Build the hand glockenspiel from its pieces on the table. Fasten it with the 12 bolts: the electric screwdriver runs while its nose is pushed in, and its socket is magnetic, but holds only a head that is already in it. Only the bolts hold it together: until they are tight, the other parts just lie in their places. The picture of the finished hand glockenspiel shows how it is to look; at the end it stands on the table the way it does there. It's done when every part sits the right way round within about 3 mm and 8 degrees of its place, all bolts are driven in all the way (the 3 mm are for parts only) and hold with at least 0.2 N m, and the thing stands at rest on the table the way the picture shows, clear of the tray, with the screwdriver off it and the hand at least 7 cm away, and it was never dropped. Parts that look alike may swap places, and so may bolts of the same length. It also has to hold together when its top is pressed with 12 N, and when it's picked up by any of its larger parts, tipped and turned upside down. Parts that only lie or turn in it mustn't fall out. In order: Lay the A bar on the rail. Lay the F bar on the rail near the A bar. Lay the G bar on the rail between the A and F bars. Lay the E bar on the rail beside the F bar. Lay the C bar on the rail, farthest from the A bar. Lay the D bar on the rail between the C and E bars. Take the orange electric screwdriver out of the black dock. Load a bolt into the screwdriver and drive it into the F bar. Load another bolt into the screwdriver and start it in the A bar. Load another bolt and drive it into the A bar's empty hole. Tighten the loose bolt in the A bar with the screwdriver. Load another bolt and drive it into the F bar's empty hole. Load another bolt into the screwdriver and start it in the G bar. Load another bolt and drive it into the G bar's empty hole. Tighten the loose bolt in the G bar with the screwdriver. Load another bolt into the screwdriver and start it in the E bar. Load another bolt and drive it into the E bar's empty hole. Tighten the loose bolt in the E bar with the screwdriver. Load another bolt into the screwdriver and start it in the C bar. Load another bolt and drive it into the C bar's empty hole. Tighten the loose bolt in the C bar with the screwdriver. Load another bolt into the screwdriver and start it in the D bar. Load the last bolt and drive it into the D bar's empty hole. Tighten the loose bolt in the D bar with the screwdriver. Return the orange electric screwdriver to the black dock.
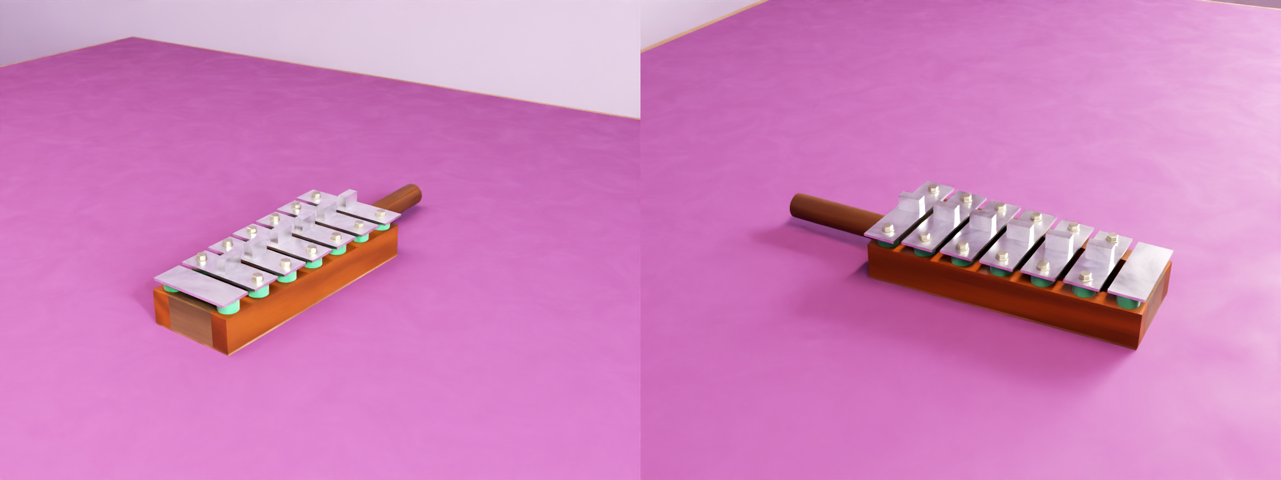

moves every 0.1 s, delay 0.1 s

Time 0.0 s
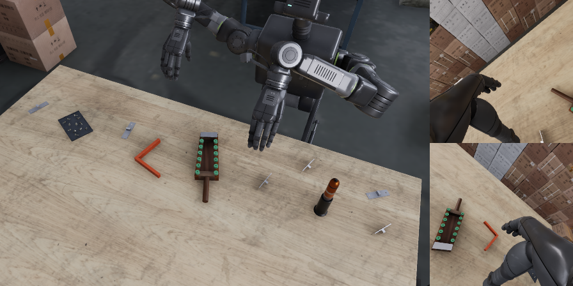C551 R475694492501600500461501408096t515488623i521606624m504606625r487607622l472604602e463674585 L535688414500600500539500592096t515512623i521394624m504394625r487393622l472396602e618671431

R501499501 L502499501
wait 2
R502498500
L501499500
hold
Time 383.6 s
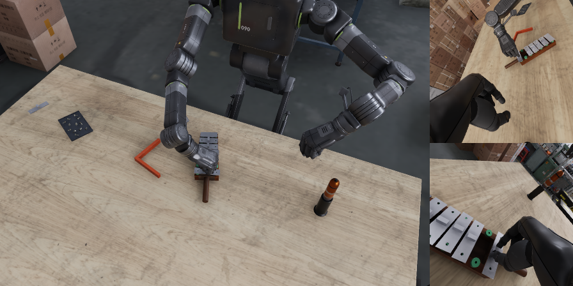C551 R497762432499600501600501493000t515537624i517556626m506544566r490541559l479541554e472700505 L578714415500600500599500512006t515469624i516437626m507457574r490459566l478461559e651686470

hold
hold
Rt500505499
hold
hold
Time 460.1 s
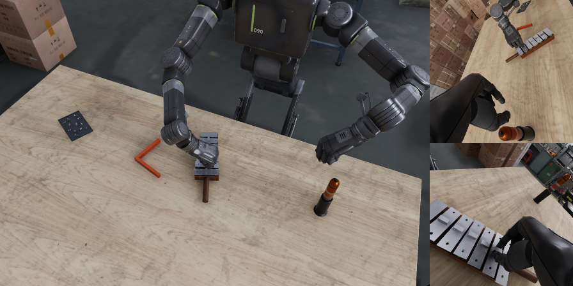C551 R497762439499600506600502496000t515537624i516555626m506544566r490542559l479541553e468702509 L590714409500600500599500512006t515469624i515437626m507457574r490459566l478461559e662686465

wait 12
Rt501505499
hold
hold
hold
hold
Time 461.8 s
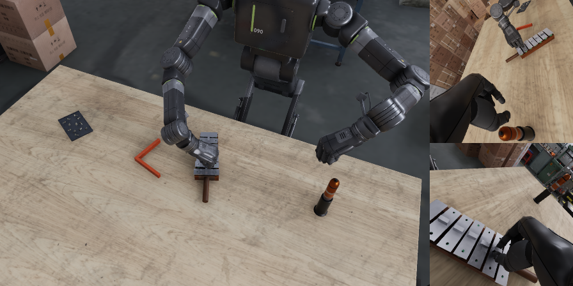C551 R497762439499600506600502496000t515536624i516555626m506544566r490542559l479541553e468702509 L590714409500600500599500512006t515469624i515437626m507457574r490459566l478461559e662686465

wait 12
Lm500499501
Lt514494500i501497498m499498504r500500501
Lt538478491i503495493m499493515r500499510l500500504
Lt549461476i505487485m498478529r498488526l497496514
Lt537449462i505484483m499470529r497472535l493485524
Lt515455462i504487488m499472520r497466528l491475526
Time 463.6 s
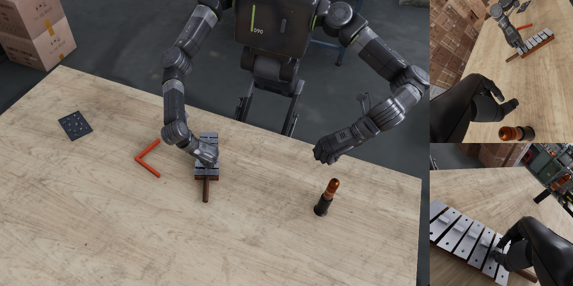C551 R497762439499600506600502496000t515536624i516555626m506544566r490542559l479541553e468702509 L590715409500600500599500512000t560442611i519430614m505444597r489455584l477460568e662686465

Lt501474476i503493494r499478514l492476517
Lt496488490m500488503r500488504l494486507
Lt496496498r500494501l497493502
Lt497498500l499497501
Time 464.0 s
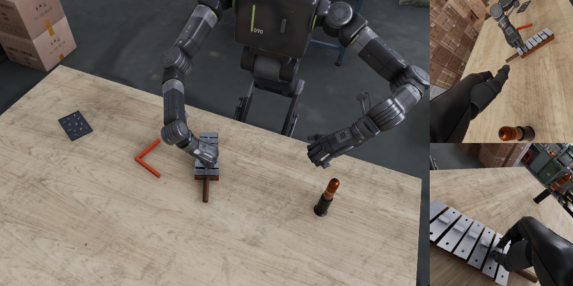C551 R497762439499600506600502496000t515536624i516555626m506544566r490542559l479541553e468702509 L590714409500600500599500512000t567406580i523420605m504419610r487426605l469434590e662686465

hold
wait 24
Ri501494498
hold
hold
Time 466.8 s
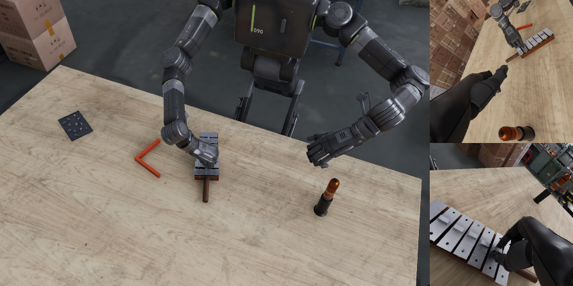C551 R497762439499600506600502496000t515536624i516555626m506544566r490542559l479541553e468702509 L590714409500600500599500512000t565405580i523420605m505416611r487422605l468431591e662686465

hold
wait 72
L500498501500499501500
L501497501502497503500
L503495502505492507500e505505506
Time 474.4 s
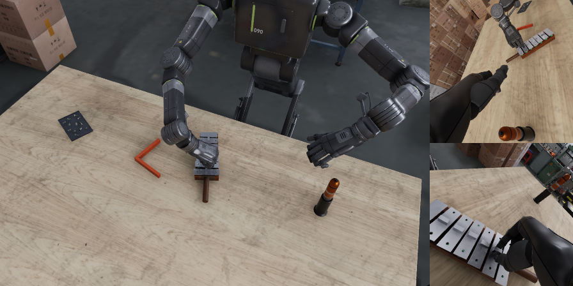C551 R497762439499600506600502496000t515536624i516555626m506544566r490542559l479541553e468702509 L590714409498600501599502513000t565405580i523420605m505416611r487422605l468431591e663686465

L506491501508487512500e508508511
L510487500511483516500e512509515
L514483498512481518500e514508517
L517481496513480519500e514507518
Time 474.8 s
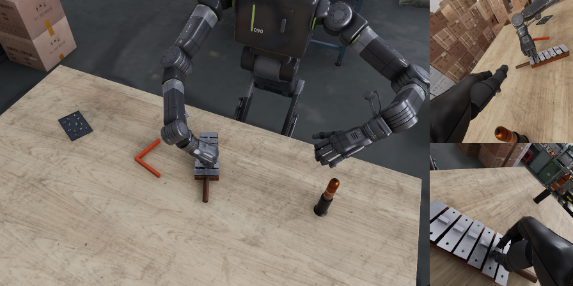C551 R498762439499600506600502496000t515536624i516555626m506544566r490542559l479541553e468702509 L593710409476596512592518536000t565405580i523420605m505416611r487422605l468431591e668689471

L518478495513481518500e513505518
L518478495511483516500
L515481496509486513500e510502513
L511485497506491509500
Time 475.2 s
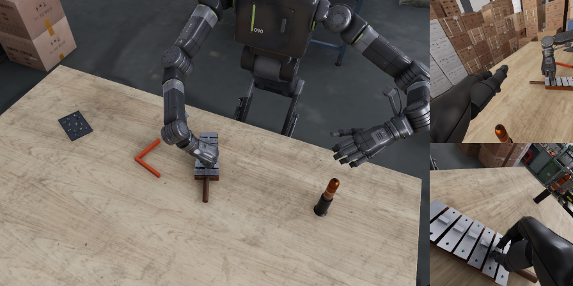C551 R498762439499600506600502496000t515536624i516555626m506544566r490542559l479541553e469702509 L599701407451585518574530560000t565405580i523420605m505416611r487422605l468431591e673690478

L505492499503495505500
L501496501
hold
hold
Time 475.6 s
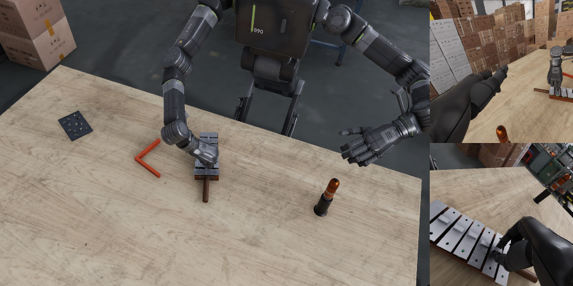C551 R497762439498600506600502496000t515536624i516555626m506544566r490542559l479541553e468702509 L600699406447583518570531564000t565405580i523420605m505416611r487422605l468431591e674690479

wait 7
Rt500506498
hold
hold
hold
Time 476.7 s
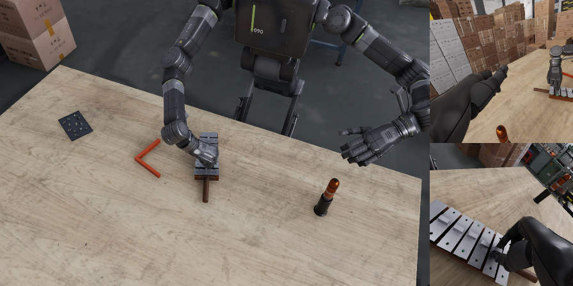C551 R497762439499600506600502496000t515537624i516555626m506544566r490542559l479541553e468702509 L600699406447583518570531564000t565405580i523420605m505416611r487422605l468431591e674690479

Rt501505499
hold
hold
hold
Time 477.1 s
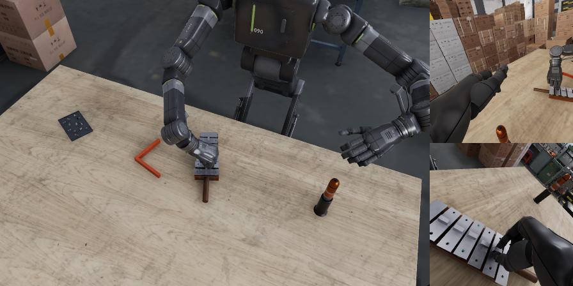C551 R497762439499600506600502496000t515536624i516555626m506544566r490542559l479541553e468702509 L600699406447583518570531564000t565405580i523420605m505416611r487422605l468431591e674690479

Ri501495498
hold
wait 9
Rt501506498
hold
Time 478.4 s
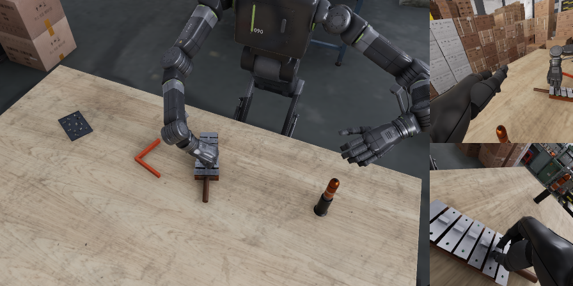C551 R497762439499600506600502496000t515536624i516555625m506544566r490542559l479541553e468702509 L600699406447583518570531564000t565405580i523420605m505416611r487422605l468431591e674690479

hold
hold
hold
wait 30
Rt502505499
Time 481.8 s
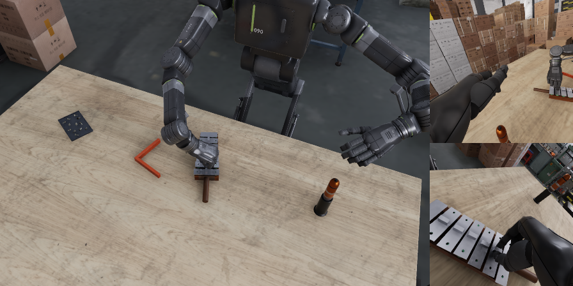C551 R497762439499600506600502496000t515537624i516555625m506544566r490542559l479541553e468702509 L600699406447583518570531564000t565405580i523420605m505416611r487422605l468431591e674690479

hold
hold
Rt501506498
hold
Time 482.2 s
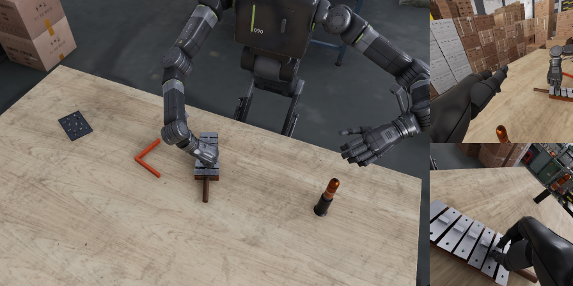C551 R497762439499600506600502496000t516537624i516555625m506544566r490542559l479541553e468702509 L600699406447583518570531564000t565405580i523420605m505416611r487422605l468431591e674690479

hold
hold
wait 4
Rt500505499
hold
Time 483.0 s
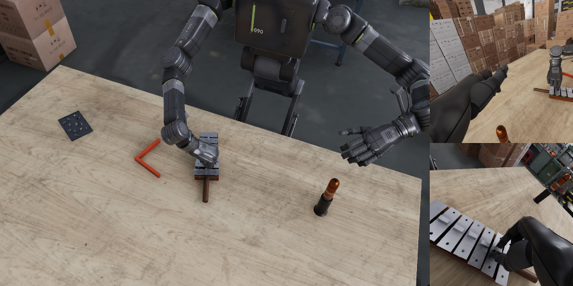C551 R497762439499600506600502496000t516537624i516555625m506544566r490542559l479541553e468702509 L600699406447583518570531564000t565405580i523420605m505416611r487422605l468431591e674690479

hold
hold
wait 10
L498499502501500502500
L495499505503501506500e501501502
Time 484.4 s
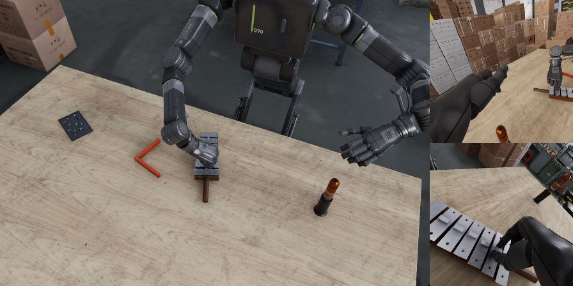C551 R497762439499600506600502496000t515537624i516555625m506544566r490542559l479541553e468702509 L600699406447583518570531564000t565405580i523420605m505416611r487422605l468431591e674690479

L491499507505501510500e503499504
L490499508508499515500e505498506
L490499507510497518500e506499508
L493499504512495520500e506499508
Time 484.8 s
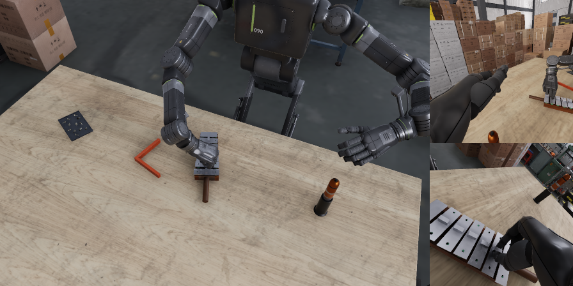C551 R497762439499600506600502496000t515537624i516555625m506544566r490542559l479541553e468702509 L596699409434571525564536567000t565405580i523420605m505416611r487422605l468431591e676690481

Rt500506498 L496499500512493519500e506498507
L499501497512492517500e505498507
L501502495511492514500e504498506
L502502496508493510500
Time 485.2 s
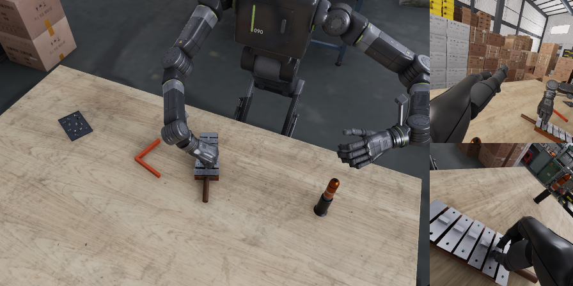C551 R497762439498600506600502496000t515537624i516556625m506544566r490542559l479541553e468701509 L594698408416547528548538579000t565405580i523420605m505416611r487422605l468431591e678689484

L501501498505496505500
Rt501505498 L500499500e501499501
hold
hold
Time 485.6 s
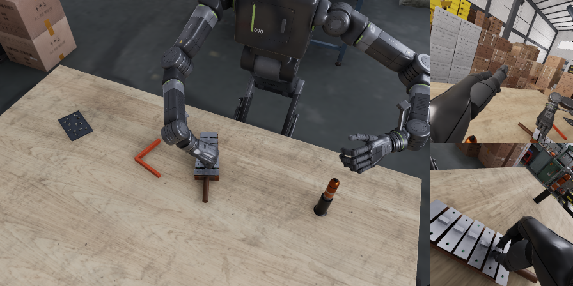C551 R498762439499600506600502496000t515537624i516555625m506544566r490542559l479541553e468702509 L595699407412540526541536584000t565405580i523420605m505416611r487422605l468431591e678689484

hold
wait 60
Rt501506499
hold
hold
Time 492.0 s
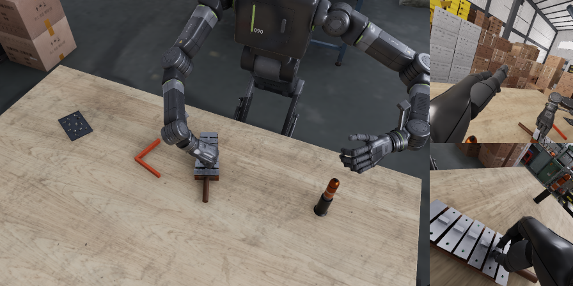C551 R497762439499600506600502496000t515537624i516555625m506544566r490542559l479541553e468702509 L595699407412540526541536584000t565405580i523420605m505416611r487422605l468431591e678689484

hold
hold
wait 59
Le496513502
Le492526503
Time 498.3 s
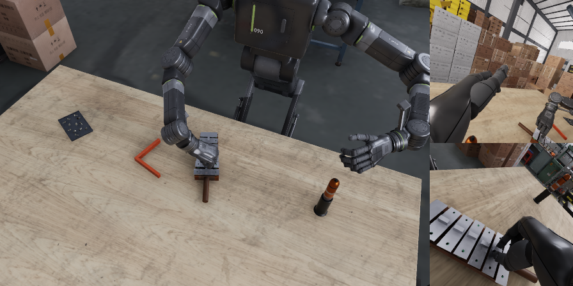C551 R497762439498600506600502496000t515537624i516555625m506544566r490542559l479541553e468702509 L595699407412540526541536584000t565405580i523420605m505416611r487422605l468431591e678690485

Le488532504
Le485533503
Le481534502
Le478535501
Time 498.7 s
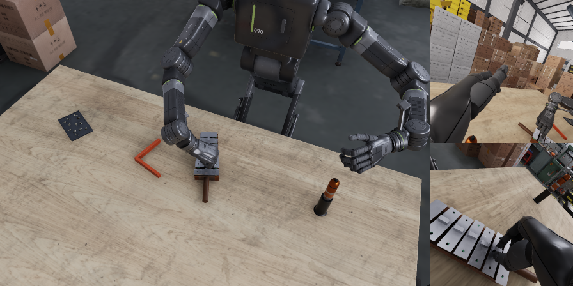C551 R497762439498600506600502496000t515537624i516556625m506544566r490542559l479541553e468702509 L595699407412540526541536584000t565405580i523420605m505416611r487422605l468431591e672703486

Le475534499
Le471533498
Le468531496
Le471524496
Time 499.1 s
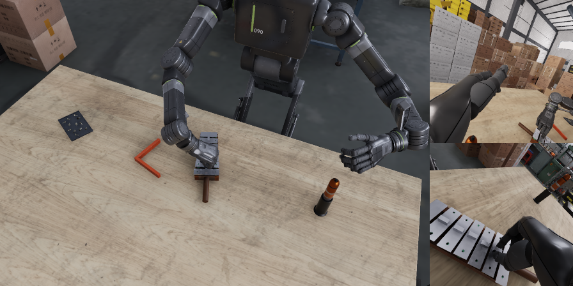C551 R497762439498600506600502496000t515537624i516555625m506544566r490542559l479541553e468702509 L595699407412540526541536584000t565405580i523420605m505416611r487422605l468431591e661717485

hold
hold
hold
hold
hold
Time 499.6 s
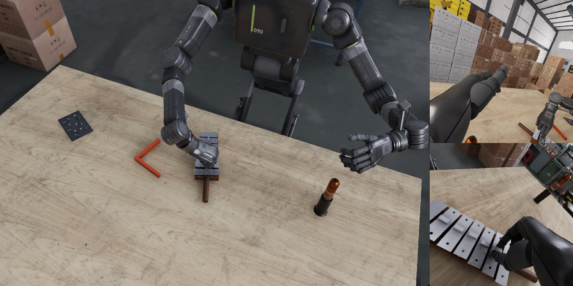C551 R497762439498600506600502496000t515537624i516555625m506544566r490542559l479541553e468702509 L595699407412540526541536584000t565405580i523420605m505416611r487422605l468431591e657720484

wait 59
Rt500504498i500496499
Rt500502500i500498500
Rt500499500i500501500
Rt500499500
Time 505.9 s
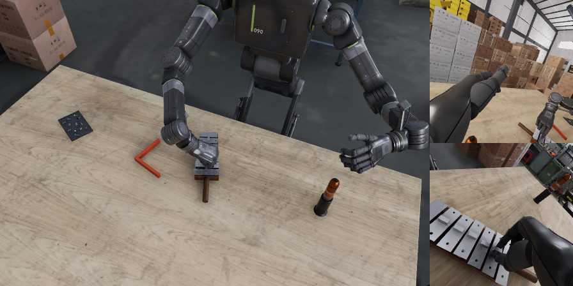C551 R497762439499600506600502496000t515536624i516556626m506544566r490542559l479541553e468702509 L595699407412540526541536584000t565405580i523420605m505416611r487422605l468431591e657720484

Rt500498500i500502500
Rt501498500i500502500
Rt500496500i499504500
Rt500497500i499504500m500500502r500499502l500499502
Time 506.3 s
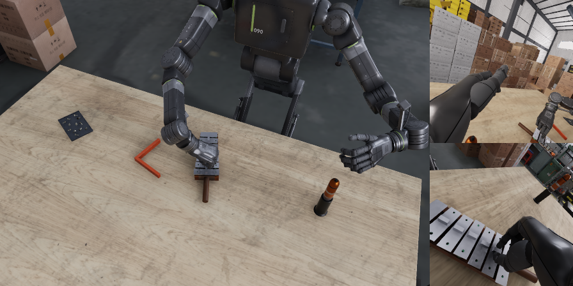C551 R497762439499600506600502496002t515534624i516558626m506544566r490542559l479541553e468702509 L595699407412540526541536584000t565405580i523420605m505416611r487422605l468431591e657720484

Rm500500505r500499504l500499504
Rm500500506r500499505l500499505
Rm500500505r500499505
R500497501m500500502 L503498499501499502500
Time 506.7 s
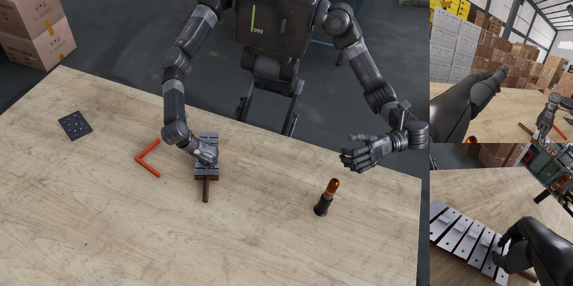C551 R497762439499600506600502496006t515532624i515562626m506544571r490541563l479539558e468702509 L595699407412540526541536584000t565405580i523420605m505416611r487422605l468431591e657720484

R500493502m500500502l500500501 L507498497502498503500
R496486504500502500500 L516499492503497505500
R491479506500504500500 L524501488505496508500
R483472511499508500500e471493518 L530504484507495511500
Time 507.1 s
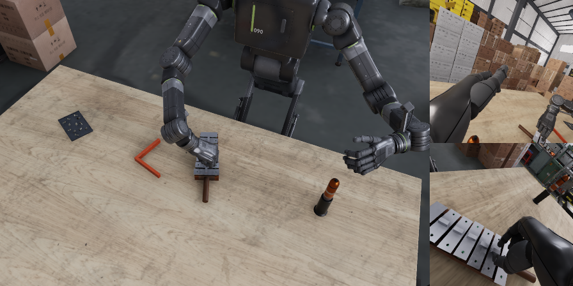C551 R496757440498600506600502494006t515531624i515562626m506544574r490540566l479539559e465701511 L601699403408532524535535587000t565405580i523420605m505416611r487422605l468431591e656720484

R475467517499512500500 L531508484509494513500
R467463522499516500500 L526515485509493513500
R464462524499517500500 L517524488510492514500
R463463526499518500500 L508536492510492514500
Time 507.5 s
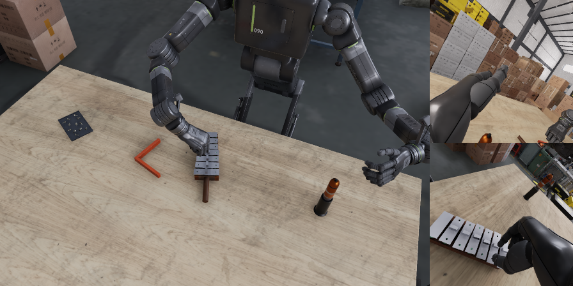C551 R486745446499600505597502477006t515531624i515562626m506544574r490540566l479539559e449698524 L611703397403515519523530593000t565405580i523420605m505416611r487422605l468431591e653723485

R464467526499518499500 L502544495510493514500
R462471525499517499500 L498545498509494512500
R459473524499517500500 L496540500507494511500
R456474525500517500500 L496529500505496508500
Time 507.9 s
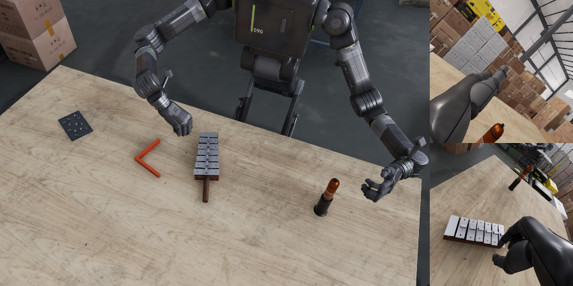C551 R471732456500600503589501453006t515531624i515562626m506544574r490540566l479539559e438694541 L612719394401494510509520598000t565405580i523420605m505416611r487422605l468431591e645731489

R454475526500518500500e480483540 L496519500504497505500
R455475527499517500500 L498507500
R457475527499517500500
R460475525499516500500 L500498501
